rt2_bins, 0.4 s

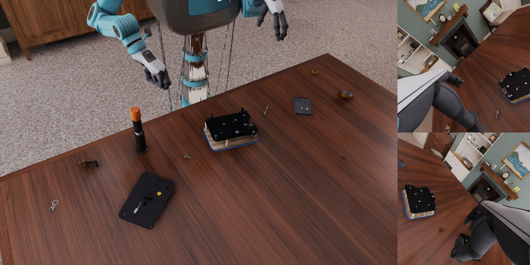R 374 -360 1033, 7 3 -100, 96 28 7, 21, tips 16 20 107, 17 68 108, 6 43 74. L 402 82 1141, 0 0 -100, -100 0 0, 96, tips 15 12 123, 21 -106 124, 4 -106 125. Base. Camera 1186 -683 1698, -60 36 -72, 51 86 0

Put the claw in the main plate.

0 119 92 117 130 122 150 235 128 133 128 128 129 128 128 128 128 128 128 128 128 128 128 0 128 128 128 128 128 128 128 128 128 128 128 128
